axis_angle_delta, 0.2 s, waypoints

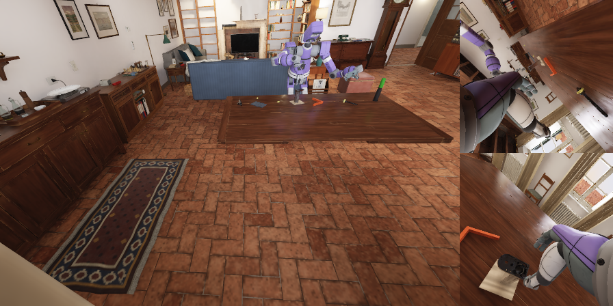R 657 -175 974, 4 -1 -100, 97 22 4, 68, tips 15 5 124, 24 88 125, 6 88 125, -10 40 66. L 523 386 945, 98 -16 -14, 18 97 14, 80, tips 15 0 124, 21 -94 126, 4 -95 125, -12 -95 122. Base. Camera 2654 -688 1571, -80 -9 -59, -7 100 -5

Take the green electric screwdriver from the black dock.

right gripper: 6.7; thumb: 0.0 0.0 0.0; index: 0.0 0.0 0.0; middle: 0.0 0.1 0.0; ring: 0.0 0.0 0.0
left position: 0.0 0.0 0.0; gripper: 8.0; thumb: 0.0 0.0 0.0; index: 0.0 0.0 0.0; middle: 0.0 0.0 0.0; ring: 0.0 0.0 0.0
base: 0.1 0.3 0.0
